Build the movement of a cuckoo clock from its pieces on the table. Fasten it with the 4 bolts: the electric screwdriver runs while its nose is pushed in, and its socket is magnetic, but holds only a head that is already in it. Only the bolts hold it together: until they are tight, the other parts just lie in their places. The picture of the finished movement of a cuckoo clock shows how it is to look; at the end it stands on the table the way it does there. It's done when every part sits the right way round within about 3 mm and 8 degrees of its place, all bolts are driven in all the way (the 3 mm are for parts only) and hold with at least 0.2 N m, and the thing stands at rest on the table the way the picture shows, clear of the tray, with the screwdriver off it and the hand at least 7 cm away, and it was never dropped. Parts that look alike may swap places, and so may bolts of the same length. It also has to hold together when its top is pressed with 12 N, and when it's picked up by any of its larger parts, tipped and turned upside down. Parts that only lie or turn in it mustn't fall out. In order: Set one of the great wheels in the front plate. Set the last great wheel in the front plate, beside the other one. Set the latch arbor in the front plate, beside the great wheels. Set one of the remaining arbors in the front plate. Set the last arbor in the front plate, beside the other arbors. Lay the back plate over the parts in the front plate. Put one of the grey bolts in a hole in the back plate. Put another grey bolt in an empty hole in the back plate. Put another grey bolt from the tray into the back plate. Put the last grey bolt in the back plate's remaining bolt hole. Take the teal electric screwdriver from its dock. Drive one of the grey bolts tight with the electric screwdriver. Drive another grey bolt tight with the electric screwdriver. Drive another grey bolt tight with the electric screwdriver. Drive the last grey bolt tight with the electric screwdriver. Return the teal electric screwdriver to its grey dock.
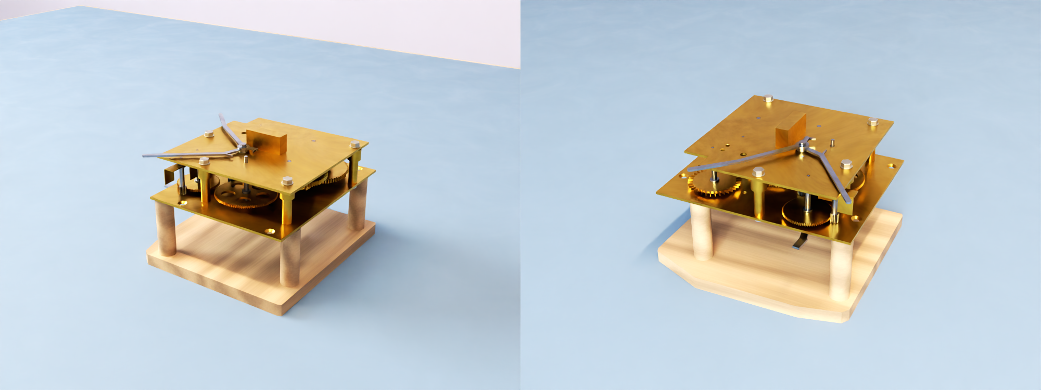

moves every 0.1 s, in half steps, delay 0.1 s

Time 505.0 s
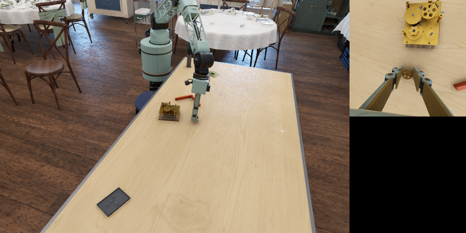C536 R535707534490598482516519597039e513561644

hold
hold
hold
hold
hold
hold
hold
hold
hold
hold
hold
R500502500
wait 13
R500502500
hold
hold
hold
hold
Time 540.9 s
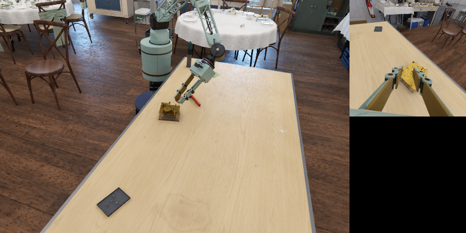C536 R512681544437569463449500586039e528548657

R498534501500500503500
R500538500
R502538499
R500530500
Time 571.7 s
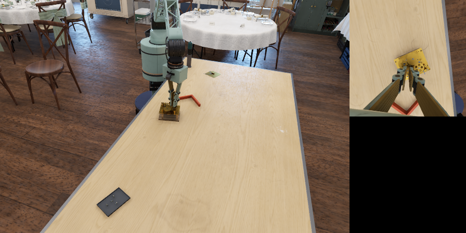C536 R503691546499600500421499561008e490547647

R481480474511500491500
R470482465515500487500
R471490462515502487500
R481498474511502491500
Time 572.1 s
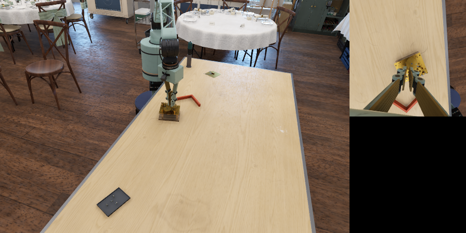C536 R497687540506599509422499562008e483558640

hold
R500500500
hold
hold
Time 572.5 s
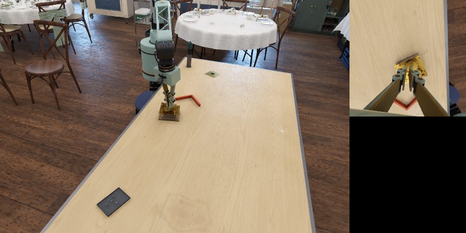C536 R497687539507599511422499562008e482561638

hold
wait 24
R500498500500498500505
R500482500500490500500
R500462497498480501500
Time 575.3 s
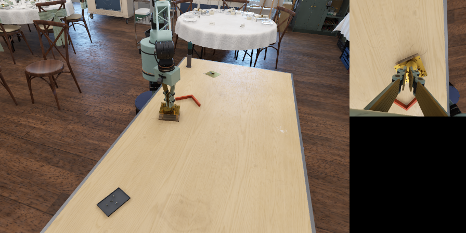C536 R496687539507599511421499561008e482561638

R499448496498468501500
R501446494498458501497
R500452484498450501500
R499460474500446500500
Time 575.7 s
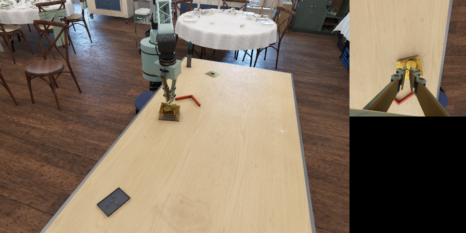C536 R496676537504599511407500538011e484558640

R498496470501444502500
R497532474503444503500
R499554480501446502500
R498558488501452502500
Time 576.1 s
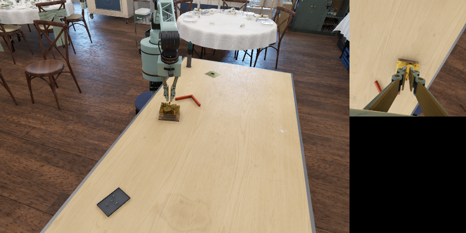C536 R496676531499599512400499496010e486570634

R499554496501462502500
R500548497500472500500
R499528498500484500500
R500508497
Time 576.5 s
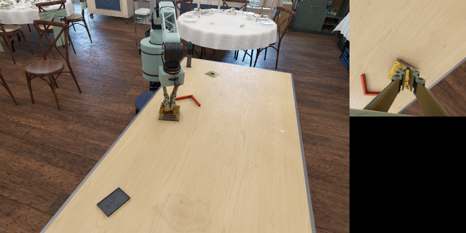C536 R495687530495599514405500470010e488576632

R502500499
hold
hold
hold
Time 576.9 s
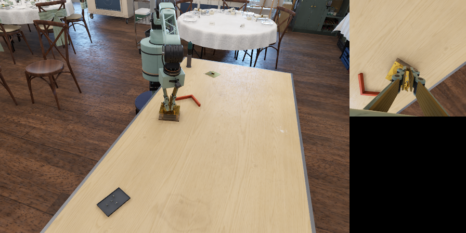C536 R495687530495599513405499469010e488576632

hold
hold
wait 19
R508500501500494500500
R524500504500480500500
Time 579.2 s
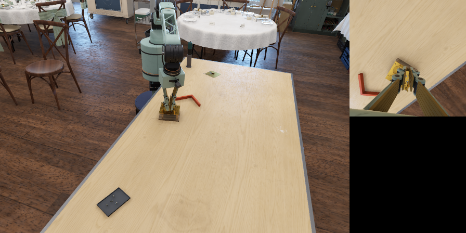C536 R496687530495599513405500468010e488576632

R539500506500466500490
R546500508498456501500
R543498508498454501500
R542498509500460500500
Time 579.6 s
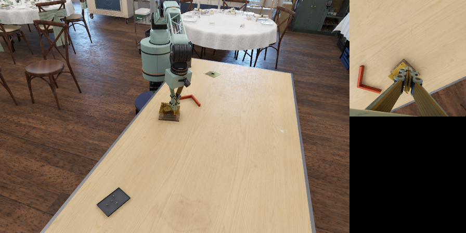C536 R505687531491599511419499441000e495573634

R535500507500470500500
hold
hold
hold
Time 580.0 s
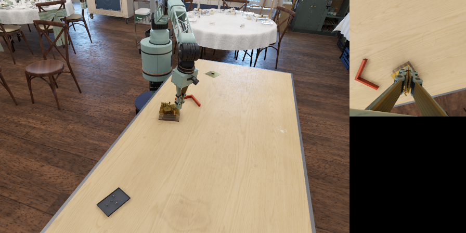C536 R509687532490599510428499431000e498571635

hold
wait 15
R500502500
R498504501499498498500
R498506504496498495500
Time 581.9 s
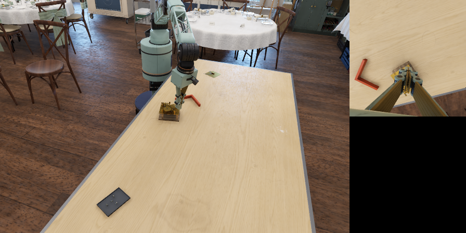C536 R509688532490599510428499431000e498571635

R495506507494500492500
R494508508492500491500
R492510512491500489500
R492508515491500489500
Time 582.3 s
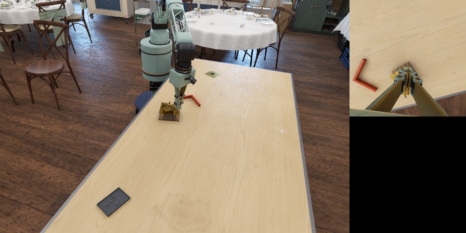C536 R509690533495600505428500430000e495563639

R489504517489500491500
R490504516489500491500
R490502516492502494500
R493502511496502495500
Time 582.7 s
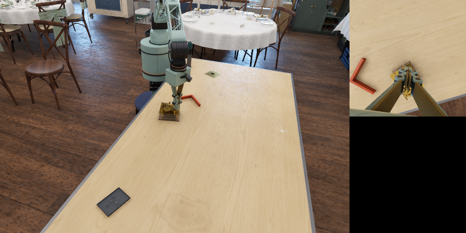C536 R506691537502600498428500430000e491552644

R497502505497500497500
hold
hold
hold
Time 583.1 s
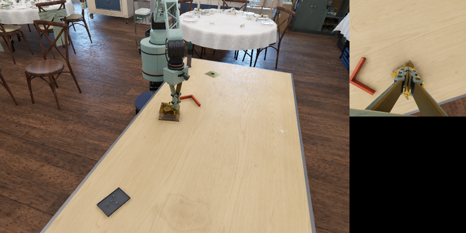C536 R506691538503600496428499431000e490550645

hold
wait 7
R500502500
R500506500
R500508500
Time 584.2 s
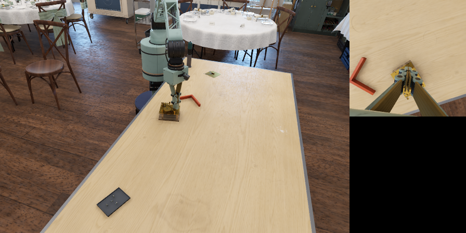C536 R506692538503600496428500431000e490551644

hold
hold
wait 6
R503504500498500501500
hold
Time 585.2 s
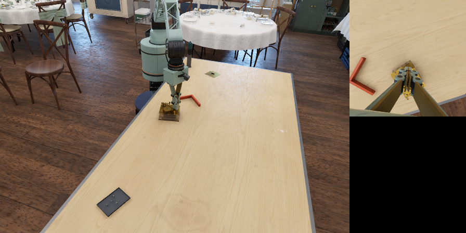C536 R506692538503600496428499431000e490551644

hold
hold
hold
hold
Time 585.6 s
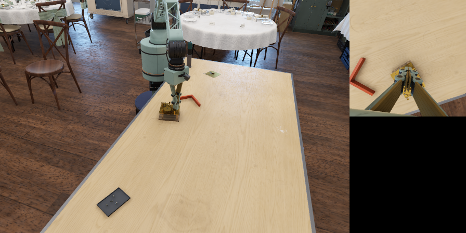C536 R506692538502600495428498431000e490551645

hold
hold
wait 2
R500504503497500500500
hold
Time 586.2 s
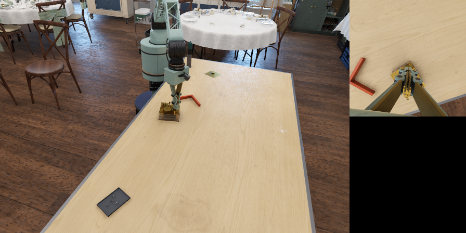C536 R506692538502600494428498431000e490550645

hold
hold
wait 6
R500500500
R500496500
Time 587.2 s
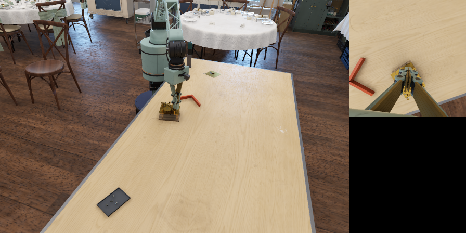C536 R506692538502600494428497431000e490549645

R500496500
hold
hold
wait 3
R503494495505500503500
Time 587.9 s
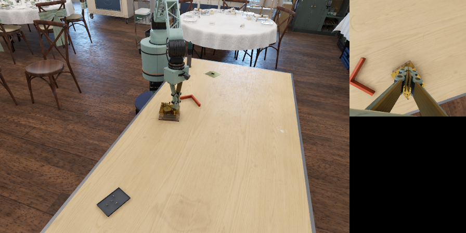C536 R506691538503600494428498431000e490549646

R510484484512500508500
R516482476517500514500
R518486472520500517500
R517494473518500516500
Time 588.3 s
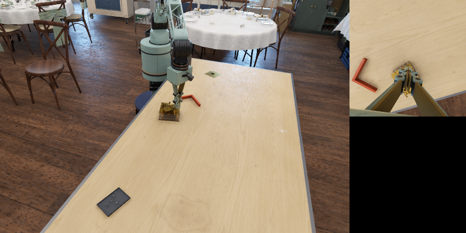C536 R509687534494600505428499431000e496563639

R508500485511500509500
hold
hold
hold
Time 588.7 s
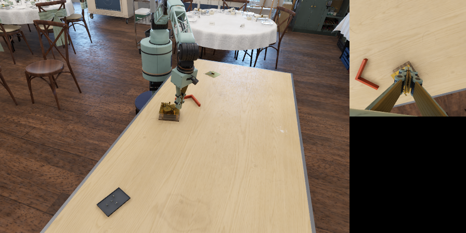C536 R510687532490599510428500431000e498571635

hold
hold
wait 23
R500500500500500500514
R485500497500504500510
